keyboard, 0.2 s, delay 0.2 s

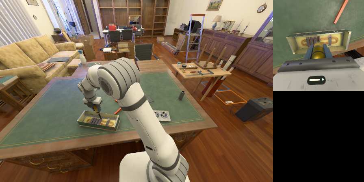R -299 559 421, 0 100 0, 99 0 -16, 33. Base. Camera 709, 0 66 75, 100 0 0

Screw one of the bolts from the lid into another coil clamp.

> x33
